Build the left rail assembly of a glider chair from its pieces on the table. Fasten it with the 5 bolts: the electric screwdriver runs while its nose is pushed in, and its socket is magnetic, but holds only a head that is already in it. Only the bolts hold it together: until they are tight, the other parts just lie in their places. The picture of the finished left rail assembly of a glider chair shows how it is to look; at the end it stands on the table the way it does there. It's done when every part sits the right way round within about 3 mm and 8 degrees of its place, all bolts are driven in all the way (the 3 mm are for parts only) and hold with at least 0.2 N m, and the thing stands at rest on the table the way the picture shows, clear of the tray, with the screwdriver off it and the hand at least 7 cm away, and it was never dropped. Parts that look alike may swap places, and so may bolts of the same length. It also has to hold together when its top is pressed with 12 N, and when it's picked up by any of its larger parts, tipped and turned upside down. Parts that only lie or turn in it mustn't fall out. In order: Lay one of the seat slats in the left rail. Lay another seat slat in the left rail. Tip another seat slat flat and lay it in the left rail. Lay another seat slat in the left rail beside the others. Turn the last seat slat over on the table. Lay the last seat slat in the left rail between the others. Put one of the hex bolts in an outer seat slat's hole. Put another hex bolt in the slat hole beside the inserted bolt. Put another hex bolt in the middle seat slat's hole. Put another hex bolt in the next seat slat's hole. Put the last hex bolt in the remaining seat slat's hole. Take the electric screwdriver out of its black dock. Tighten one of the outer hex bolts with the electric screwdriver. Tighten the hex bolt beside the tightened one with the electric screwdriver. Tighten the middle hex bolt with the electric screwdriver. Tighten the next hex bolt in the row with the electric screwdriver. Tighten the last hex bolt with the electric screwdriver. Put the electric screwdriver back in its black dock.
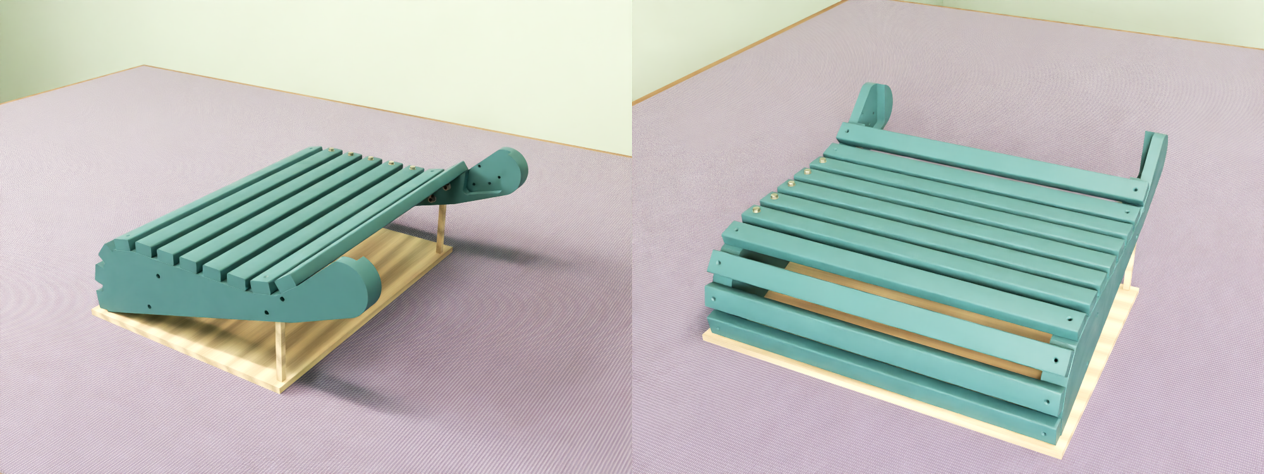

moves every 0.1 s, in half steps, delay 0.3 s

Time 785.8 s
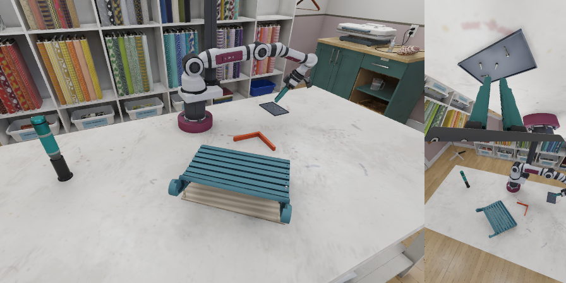C534 R586629539451586514476502403015

R507504487517450486500
R509506488517448486500
R510506490517448486500
R510506493516448487500
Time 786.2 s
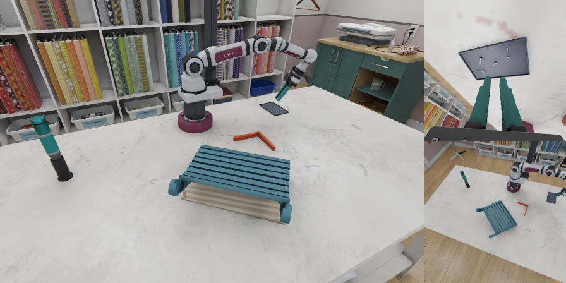C534 R588626536455589510505514401015

R510508493516448487500
R510506493516448487500
R508506493514448488500
R507506492513448486500
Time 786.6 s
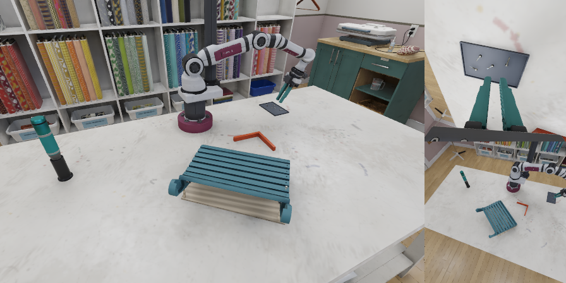C534 R590628534461592505544523413015

R507506492513448486500
R506504494512446489500
R507502496510446490500
R507504496511448487500
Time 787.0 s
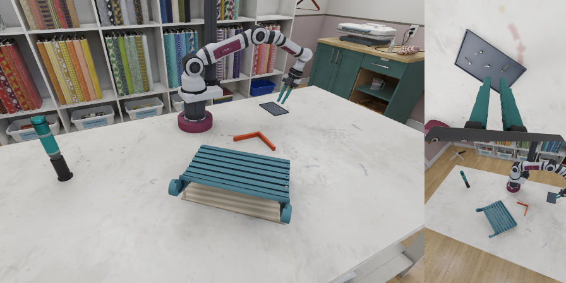C534 R592630532469595502576526440015

R505502497511448487500
R505502497509446488500
R505502497507446487500
R505502497507446487500
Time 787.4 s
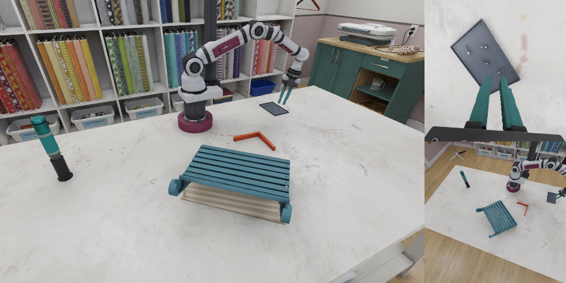C534 R593631531478598500595522477015

R504500498505446488500
R504498500505446488500
R503498501505446488500
R503498501504446486500
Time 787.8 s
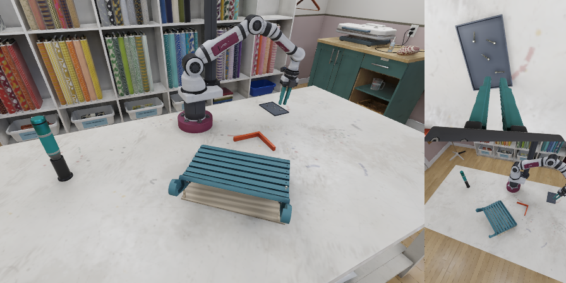C534 R595631531488599498597513519015

R501498502502446487500
R500498500501446488500
R500496500500446487500
R501496502500446487500
